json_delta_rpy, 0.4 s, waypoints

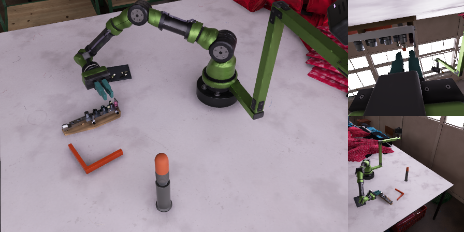R 417 -62 75, -20 97 -14, -98 -21 -4, 15. Camera 510 875 858, -25 -67 -70, -93 35 -1

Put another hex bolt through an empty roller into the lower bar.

{"arm": {"position": {"x": -9.5, "y": -33.5, "z": 19.3}, "rotation": {"roll": -11.0, "pitch": -1.7, "yaw": -7.9}}}
